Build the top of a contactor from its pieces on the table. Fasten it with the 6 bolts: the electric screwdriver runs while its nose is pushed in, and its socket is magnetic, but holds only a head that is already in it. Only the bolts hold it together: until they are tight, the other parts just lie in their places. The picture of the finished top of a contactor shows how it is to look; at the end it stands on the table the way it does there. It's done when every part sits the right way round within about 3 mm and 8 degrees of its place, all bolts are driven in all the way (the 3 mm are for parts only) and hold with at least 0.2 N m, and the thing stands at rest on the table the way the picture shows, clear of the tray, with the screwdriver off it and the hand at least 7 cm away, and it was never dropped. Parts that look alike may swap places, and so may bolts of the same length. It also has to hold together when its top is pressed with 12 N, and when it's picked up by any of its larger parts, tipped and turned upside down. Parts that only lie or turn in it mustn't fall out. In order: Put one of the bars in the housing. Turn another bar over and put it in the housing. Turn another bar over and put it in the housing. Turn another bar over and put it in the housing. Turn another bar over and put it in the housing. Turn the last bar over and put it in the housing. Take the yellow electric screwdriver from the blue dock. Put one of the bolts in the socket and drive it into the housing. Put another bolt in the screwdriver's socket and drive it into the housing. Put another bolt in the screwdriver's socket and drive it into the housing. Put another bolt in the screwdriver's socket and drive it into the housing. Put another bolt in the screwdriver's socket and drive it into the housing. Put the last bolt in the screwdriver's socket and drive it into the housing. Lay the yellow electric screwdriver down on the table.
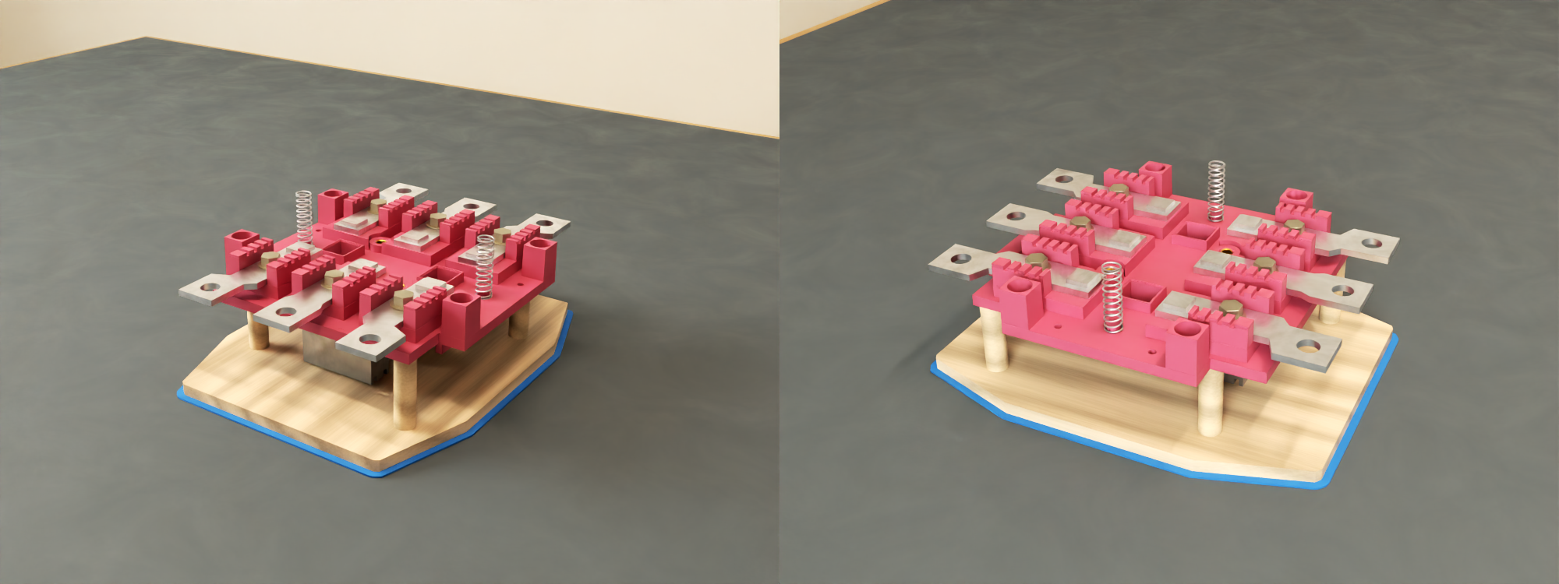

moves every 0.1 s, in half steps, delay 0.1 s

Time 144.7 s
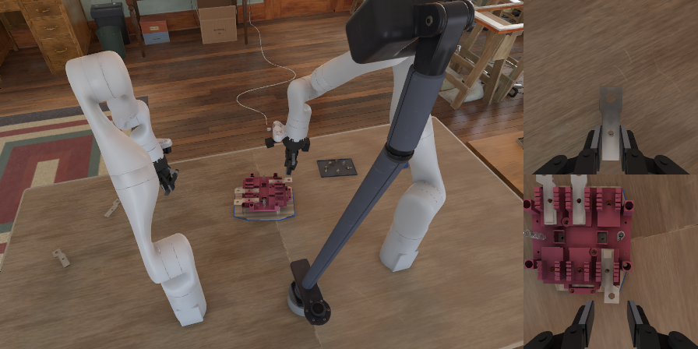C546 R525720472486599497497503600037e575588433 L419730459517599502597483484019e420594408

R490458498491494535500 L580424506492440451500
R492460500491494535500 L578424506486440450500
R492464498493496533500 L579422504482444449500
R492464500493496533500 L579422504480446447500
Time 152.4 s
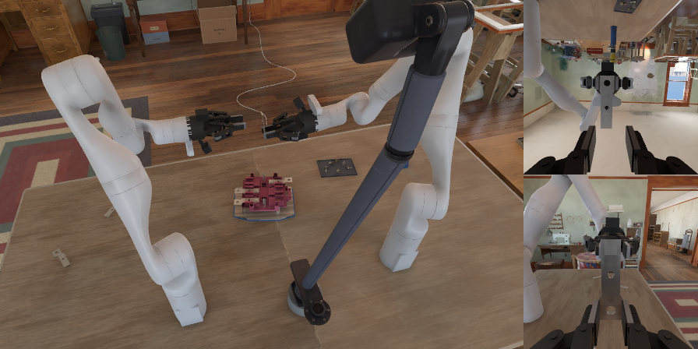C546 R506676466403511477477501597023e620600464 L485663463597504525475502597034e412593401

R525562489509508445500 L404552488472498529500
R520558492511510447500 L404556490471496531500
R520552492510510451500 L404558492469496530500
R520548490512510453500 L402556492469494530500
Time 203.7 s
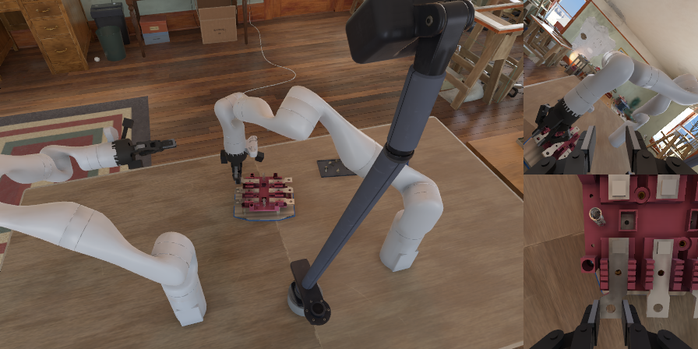C546 R479734471500600502500502400023e524620413 L435669446597500525518429431034e361623362

R500508502
hold
hold
hold
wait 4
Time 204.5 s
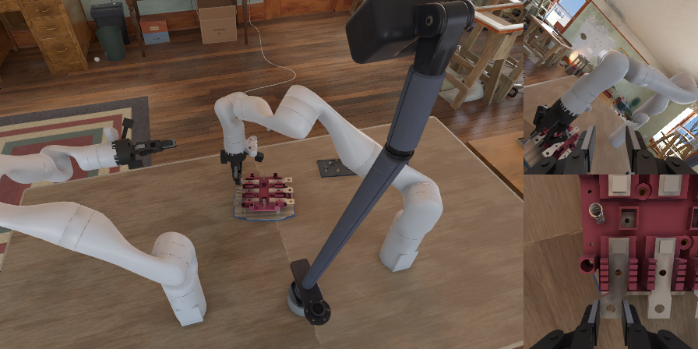C546 R479735471500600500500500400023e524622416 L435669446597500525518429431034e361623362

hold
R500502500500500500514
R500502500500500500511
hold
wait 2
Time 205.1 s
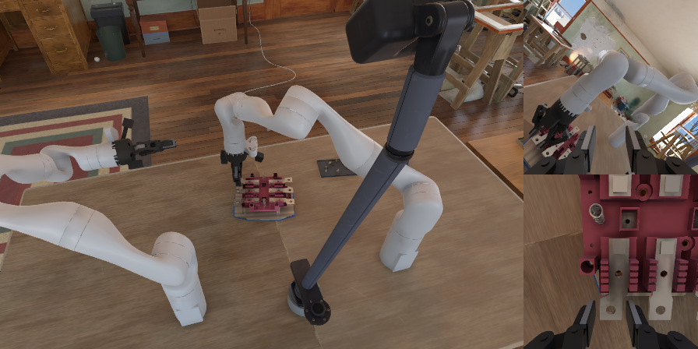C546 R479735471501600500500500400035e523622416 L435669446597500525518429431034e361623362

hold
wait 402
R500496500
R502482500
R504462501500498500528
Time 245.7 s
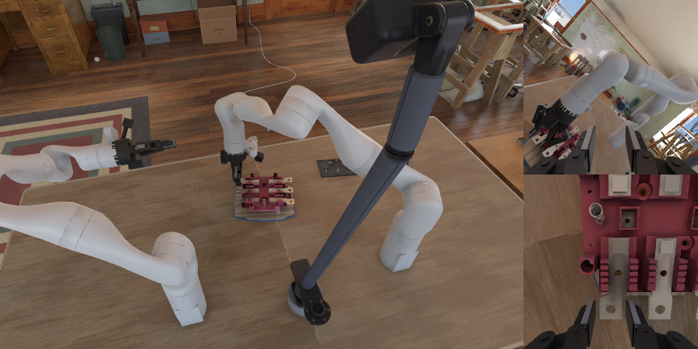C546 R479735471500600500500500400034e524622416 L435669446597500525518429431034e361623362

R516440503500496500500
R536436505500492500500
R569450514500484500500
R594474521500478500500
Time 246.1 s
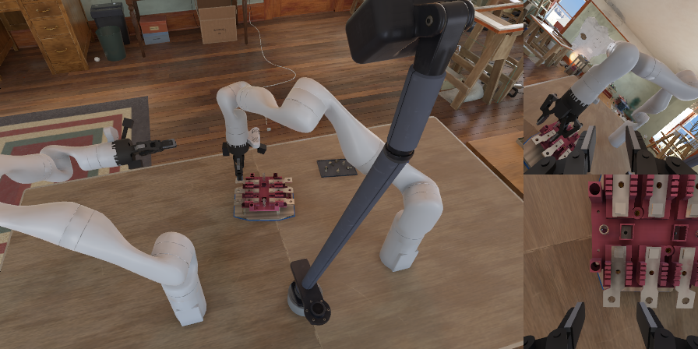C546 R481726471500600500502500400057e529615415 L435669446597500525518429431034e361623362

R607486528500474500500e551450511
R605488526500472500500
R607488528500474500500
R607486528500474500500 L500500500
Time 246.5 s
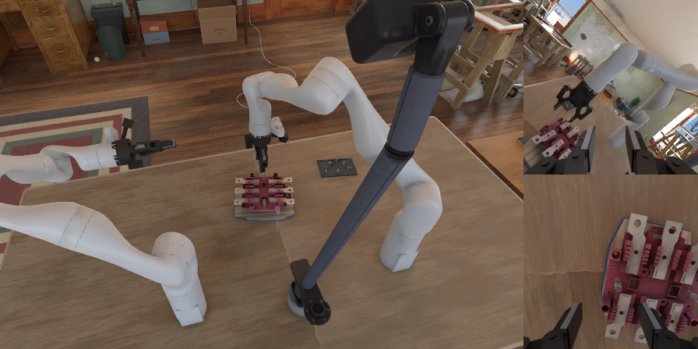C546 R503720477500600500521500402062e539604417 L435669446597500525518429431034e361623362

R607486526500474498500
R609488527500474498500
R605490526500474500500
R601492523502474500500
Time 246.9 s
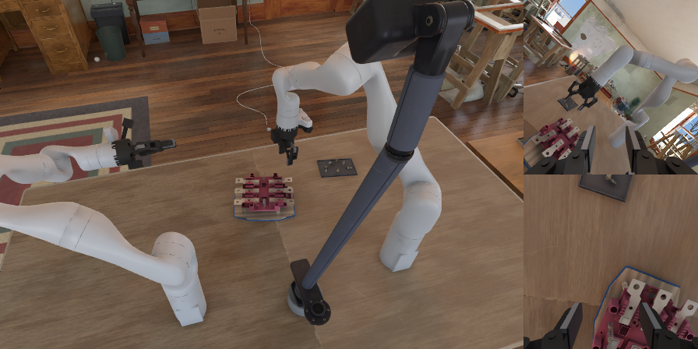C546 R526717482500600500540500408062e552596422 L435669446597500525518429431034e361623362

R596494518502474500500
R593494515504474503500
R583494511505474505500
R576496508505474505500
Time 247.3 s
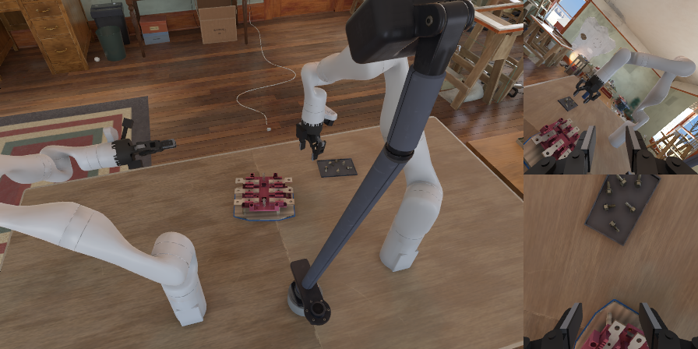C546 R546716487498600501557502418062e565589425 L435669446597500525518429431034e361623362

R572498509505474505500
R566498505507474506500
R560498504509476506500
R555498501509478506500
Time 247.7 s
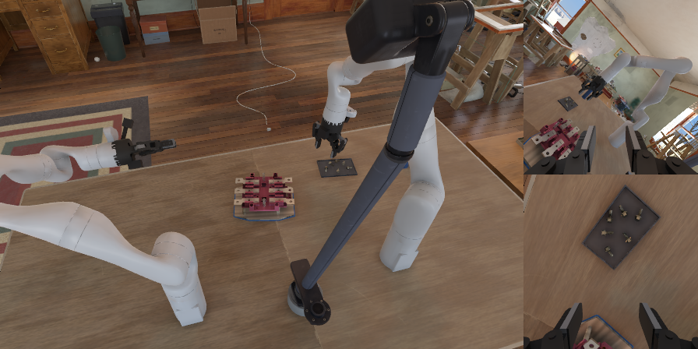C546 R562716488493600504571508430062e577585426 L435669446597500525518429431034e361623362

R555500501509478506500
R553500499509476508500
R553502499509476508500
R551502498511476506500e554490497
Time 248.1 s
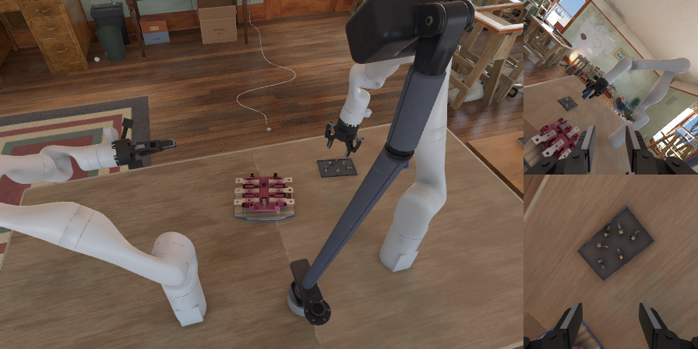C546 R573716488487599509582515444062e588582426 L435669446597500525518429431034e361623362

R546502497511478506500
R544502497511480506500e554492497
R539502498511480506500
R537504497511482506500
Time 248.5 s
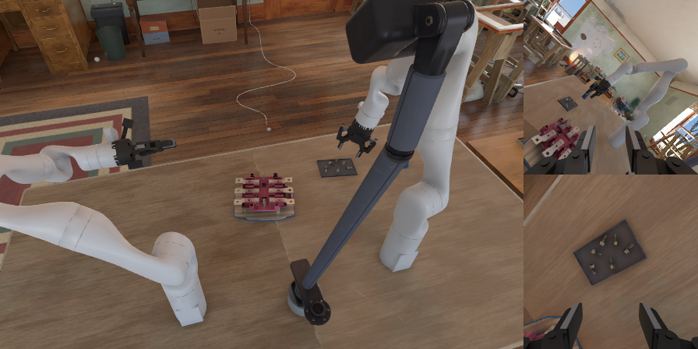C546 R582716488482597513588522458062e598580425 L435669446597500525518429431034e361623362

R536504495509482506500e541498498
R536502495511482506500
R534502495511482506500
R532502494511484506500e539500498
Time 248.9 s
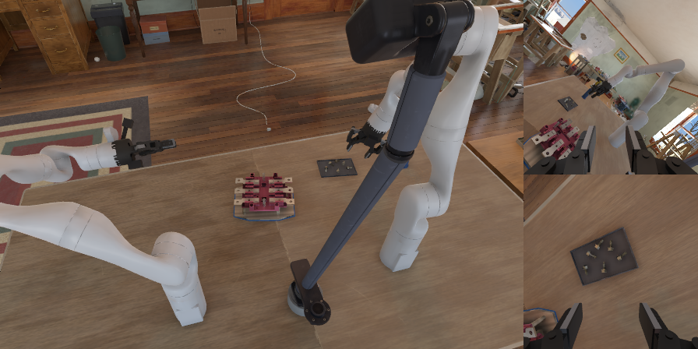C546 R591717487475595518592529474062e607579425 L435669446597500525518429431034e361623362

R531502496511484506500
R533502497511484504500e541502500
R534502495511482504500
R534502495511482504500e541504500
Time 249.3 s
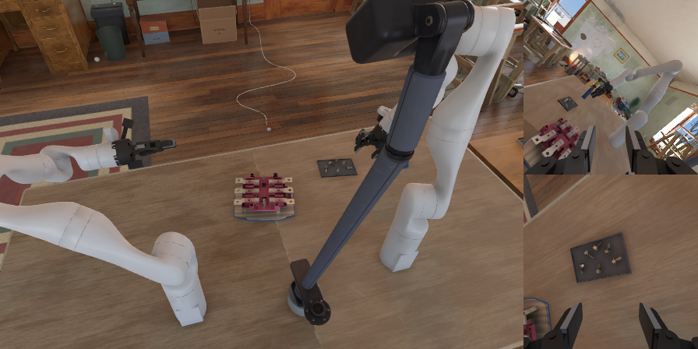C546 R598718486469593522593534488062e614579424 L435669446597500525518429431034e361623362

R534502495511482504500
R534504495513482505500e547506501
R536504495513482505500
R540504496515482505500e557510500
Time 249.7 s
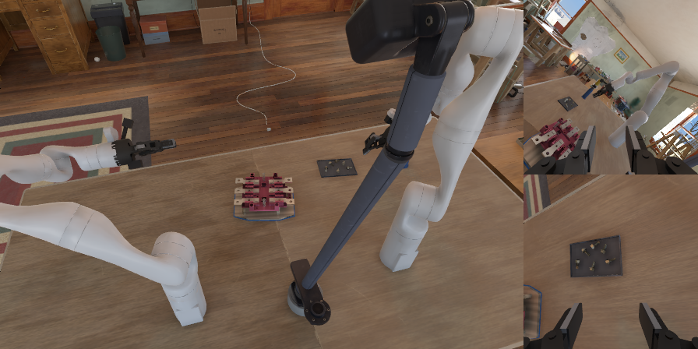C546 R604718485464590525593537502062e623580424 L435669446597500525518429431034e361623362

R542504494515480505500e566512497
R542506492517480506500
R544504493519480506500e574518489
R547504491519478506500e582522480
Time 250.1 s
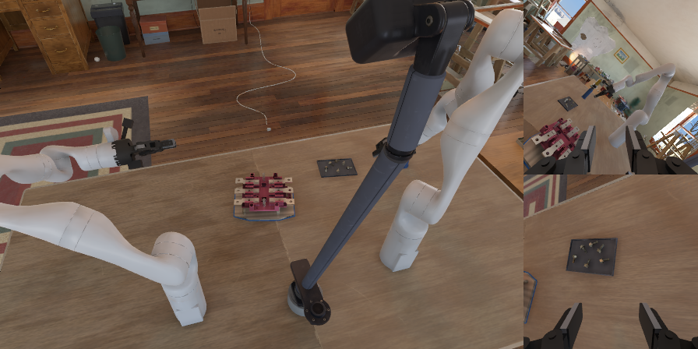C546 R613719484457585529590538521062e635582424 L435669446597500525518429431034e361623362

R549504492522478504500
R550504494522478504500
R550506494522480504500
R550506494522480504500
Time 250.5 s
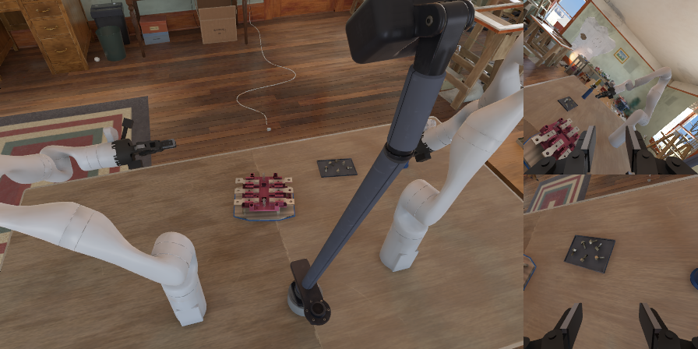C546 R622720482450580534584537539062e650587420 L435669446597500525518429431034e361623362

R552506496527478506500
R559502502533478509500
R564500505536480514500
R565498509540480516500
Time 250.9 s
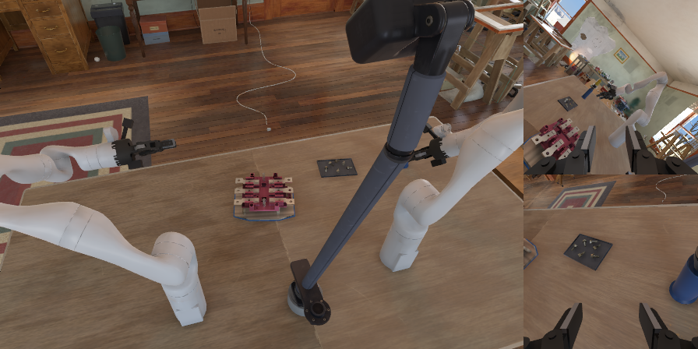C546 R634720482440569540574529560062e667595416 L435669446597500525518429431034e361623362

R570494518545480521500
R576490528550484527500
R578486539552488533500
R574482546555490540500
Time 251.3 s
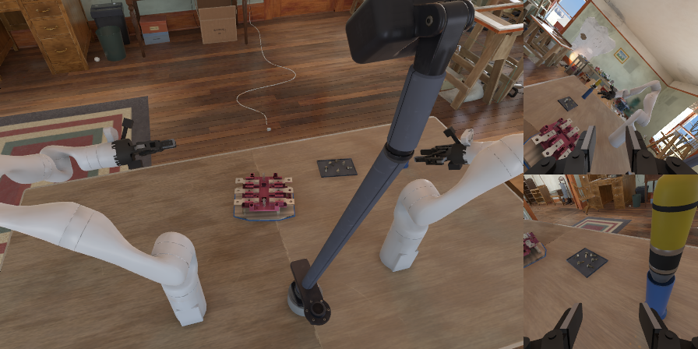C546 R647719485428550548563519575062e690615408 L435669446597500525518429431034e361623362

R557482549551494539500
R533484548542498533500
R505488544528500522500
R484496536512500511500
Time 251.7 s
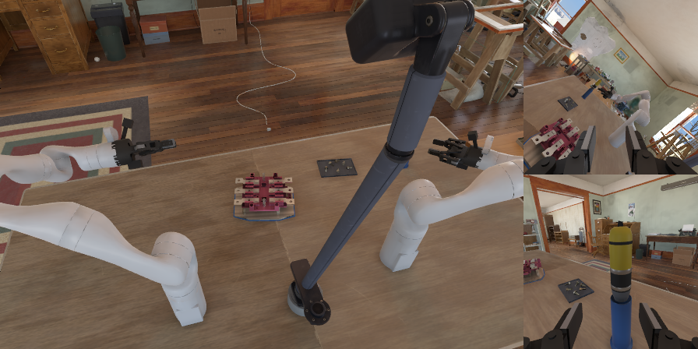C546 R661715494417511555556504583062e708647406 L435669446597500525518429431034e361623362

R479498522
hold
hold
hold
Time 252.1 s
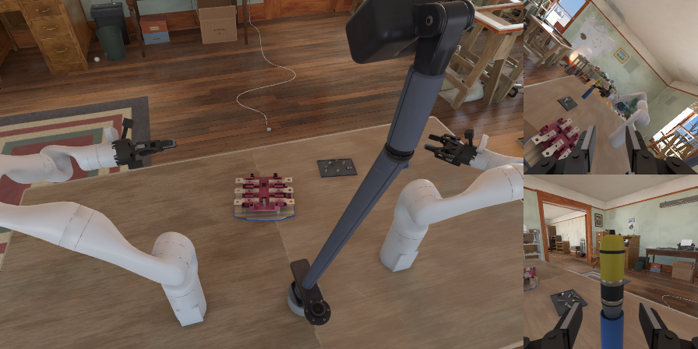C546 R659714500417500555555501583062e710653408 L435669446597500525518429431034e361623362

hold
R500500502
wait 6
R498500502
R488500510
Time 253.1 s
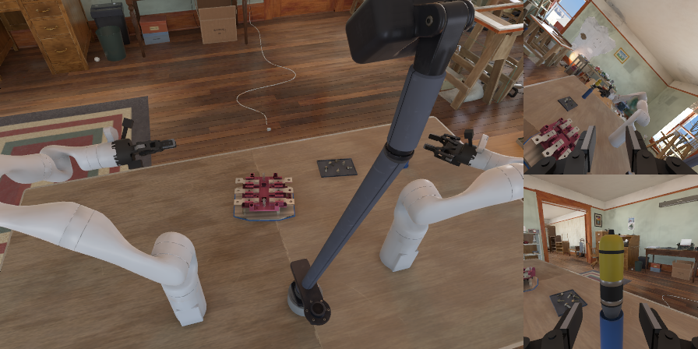C546 R659714500417500555555501583062e710653408 L435669446597500525518429431034e361623362

R474498519
R459496530
R454498535502500500500
R457500532
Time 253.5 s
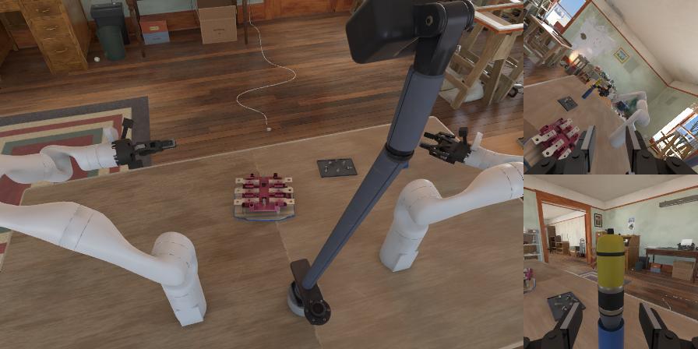C546 R654714504417500555555501583062e709653411 L435669446597500525518429431034e361623362

R467502524
R479500514
R489500506
R496500501
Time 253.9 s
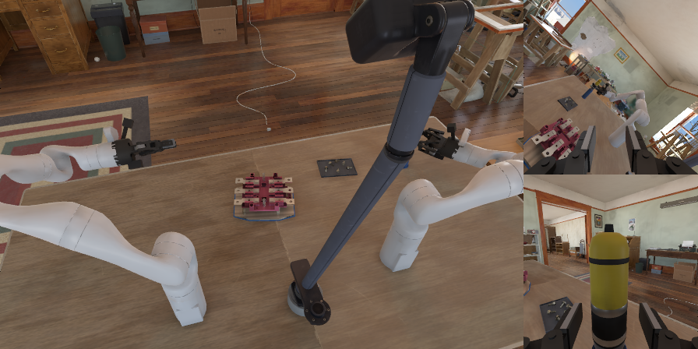C546 R646714509417500555555500583062e709654415 L435669446597500525518429431034e361623362

hold
hold
R500498500500500500460
R500500500500500500460
R500500500500500500460
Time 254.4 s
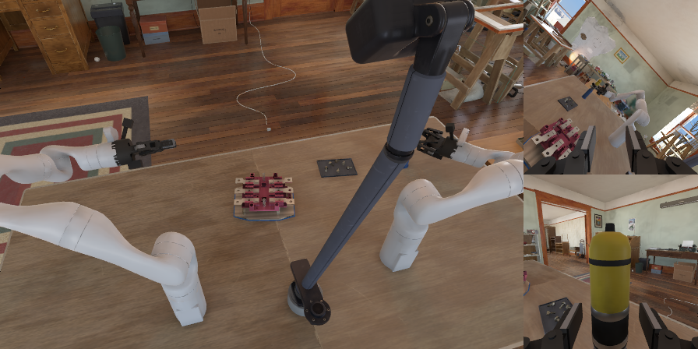C546 R646714509417500555555500583062e709653415 L435669446597500525518429431034e361623362

R500500500500500500460
R500500500500500500463
hold
hold
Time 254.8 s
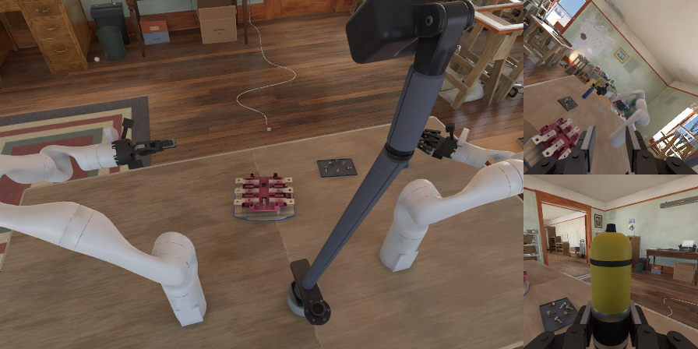C546 R646714509417500555555500583035e709653415 L435669446597500525518429431034e361623362

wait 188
R500498502 L498500500
R500486502 L488500498
R500470502 L475500495500500500528
R500436500 L475498493489500504500
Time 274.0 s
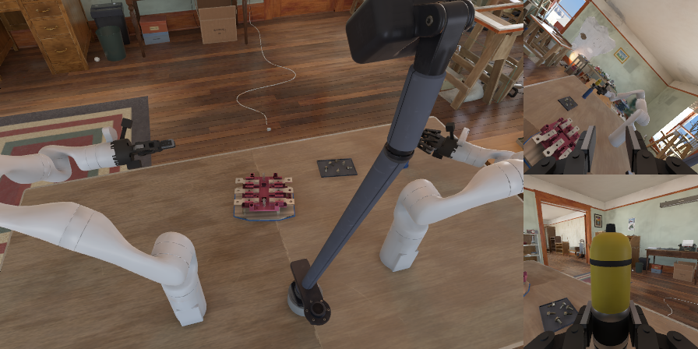C546 R646713509417500555555501583035e709653415 L433669445597500525518429431034e361623362

R499412496 L487496495478498508500
R501394496 L514490503465498513500
R500392498 L535490509456496515500
R491396496500498500500 L552486513452494517500
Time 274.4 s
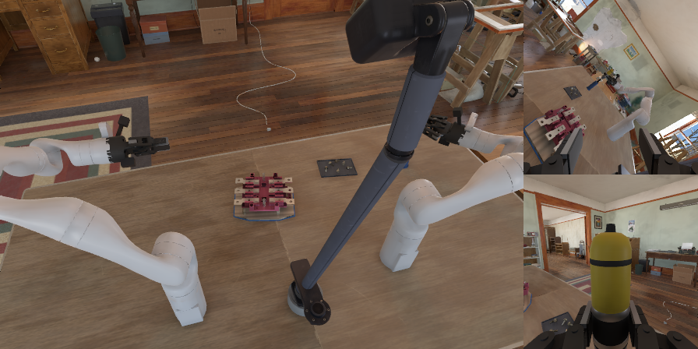C546 R646695509417500555555500583035e704640411 L433668445596511525523419446062e366616362

R473406490500494500500 L554488513451490519500
R445436480500486500500 L556488516453490519500
R418472473502480502500 L552488513456488517500
R398494471502476502500 L548488514460486516500
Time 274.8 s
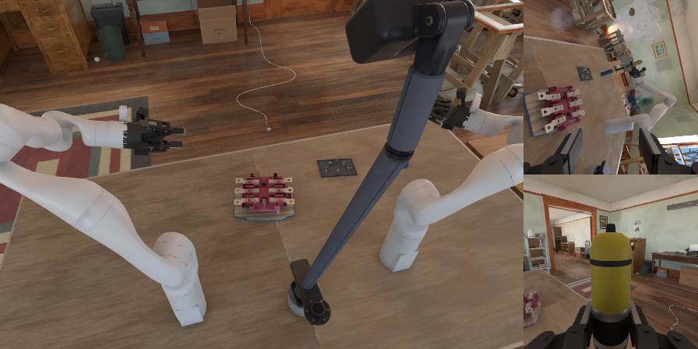C546 R638679506413501550550501587035e697625409 L444666448592531524536409479062e385598366

R396498470500476502500 L545488511464486515500
R396498470500476500500 L545488511466486515500
R394500470500476500500 L542488513466484515500
R394500468500476500500 L540488512469484514500
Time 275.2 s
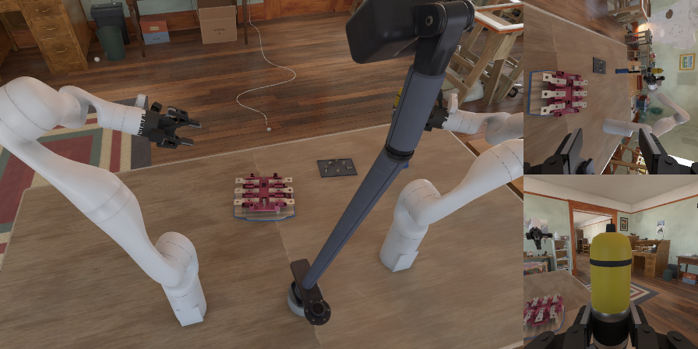C546 R616678500406500534534501594035e695623415 L454663451585547522547412507062e404587368

R394500468500474500500 L538490512471484512500
R395498466500474500500 L539490510473484513500
R395498466500476500500 L539490510473482513500
R397500466500476500500 L535492509473482513500
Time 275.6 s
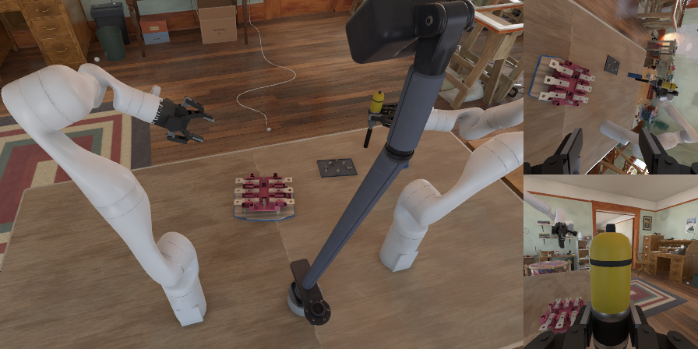C546 R594678493401500516516501599035e692623426 L462661453578560520552421532062e418581368

R396504468500476500500 L533492509475482513500
R397504466500476500500 L533492509477482514500
R397502464500476500500 L535492509477482514500
R395502464500476500500e455504579 L534492511477480514500
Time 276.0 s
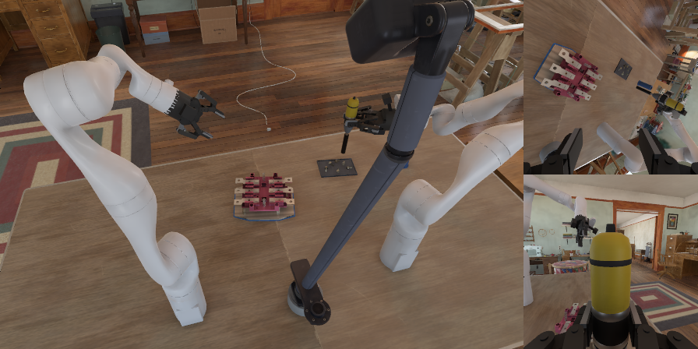C546 R572679486400499499499500600035e687625440 L469660455569570518554434552062e428579367

R395504466500476500500 L537492510479478514500e543494501
R399504467500476500500 L537490510481478514500
R403504466500478500500 L535490509481480514500e534496503
R404504468500480498500 L533492509481480512500
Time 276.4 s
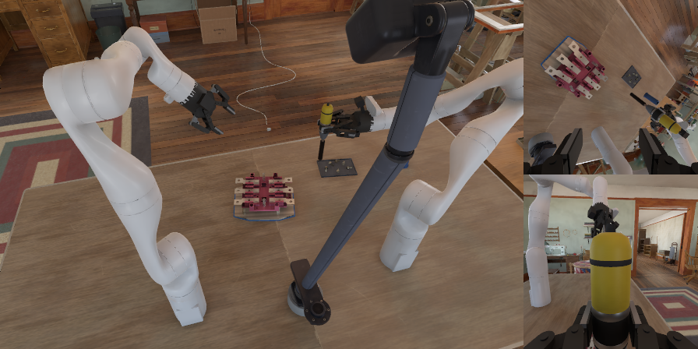C546 R550680479402500481481500598035e677627457 L476658458559579516550449570062e435577368

R406504470500480500500 L533492507483480513500
R408504473500478500500 L531492508483478513500e520500510
R408506473500478500500 L531492508483478513500
R410504473500478500500 L529492510485478513500
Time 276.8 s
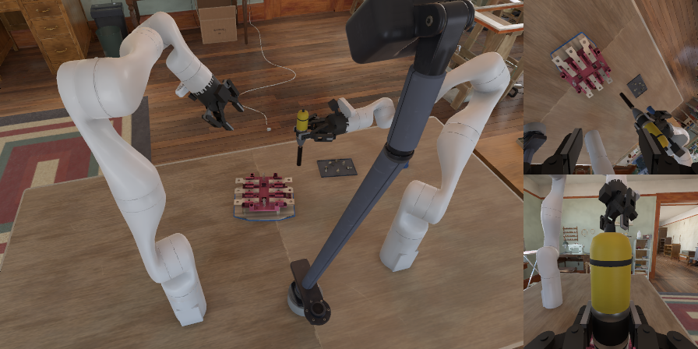C546 R530681472406500465465501594035e664631473 L483657459550586513542463583062e440577370

R413502474500480500500 L531492510485480513500e516502522
R423502478500484500500 L531492508485478513500
R440500482500488500500 L531494508485476515500e523504527
R461498490500494500500 L533494507487476516500
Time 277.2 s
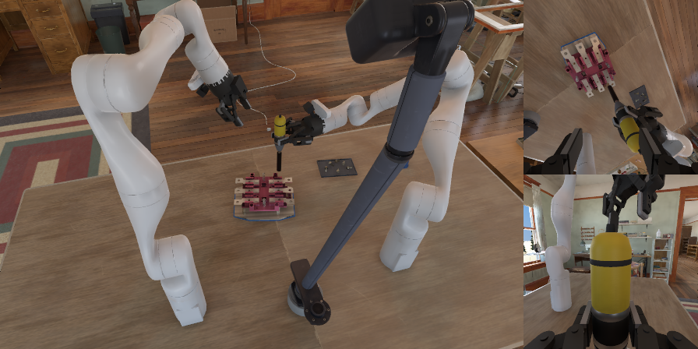C546 R513682466412500452452501588035e646635485 L489655461539591510531476592062e443578374

R482498496 L533492507487476516500e528506530
R496498499500500500500 L533492507487476516500
L535492509489474516500e537508536
R500498500 L537492508490474516500
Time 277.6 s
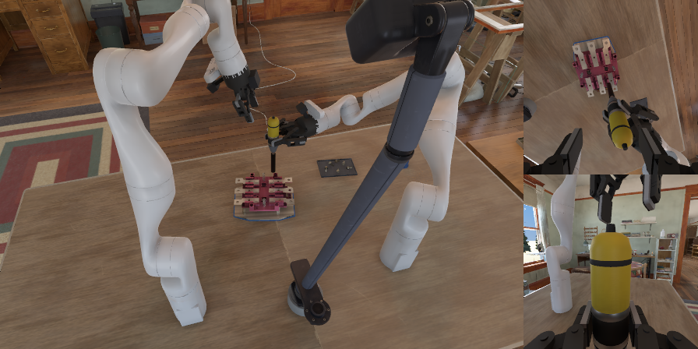C546 R510682466413500451451501587035e641636488 L495654462529596507518487598062e448579381

L535492507490474516500
L535492509490474516500
L537492510490472518500
L541492510490470518500
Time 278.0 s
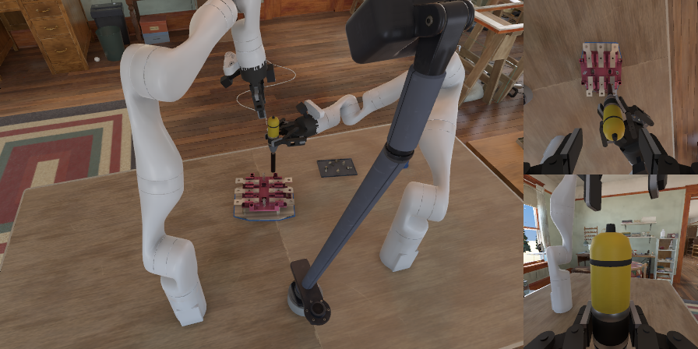C546 R509682465413500451451501587035e641636488 L502652464516599505499495600062e456581389

L539494510492470519500
L532498511492474517500
L523508507496484511500
L507516506
